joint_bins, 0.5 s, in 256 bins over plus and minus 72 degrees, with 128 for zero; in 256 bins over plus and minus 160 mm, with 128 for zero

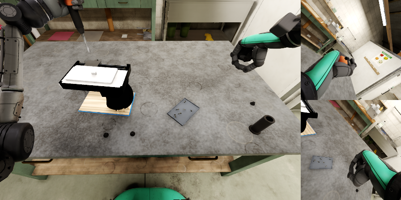R joints 58 81 -35 122 78 -72 24, 473 -288 281, 1 0 -100, 97 26 0, 0, tips 17 42 105, 19 50 106, 7 44 65, -10 42 57, -21 41 52. L joints 52 25 -3 81 91 -49 40, 673 197 446, 18 -98 10, -98 -19 -9, 0, tips 35 -65 103, 20 -36 71, 5 -35 71, -9 -31 66, -22 -31 61. Torso joints 243. Base. Camera 137 1 531, 64 -1 -77, -1 -100 0

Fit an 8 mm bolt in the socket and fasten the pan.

128 128 128 128 128 128 128 0 128 128 128 128 128 128 128 128 128 128 128 128 128 128 128 128 128 128 128 128 128 128 0 129 128 128 128 128 128 129 128 129 128 128 128 128 128 128 128 141 178 128
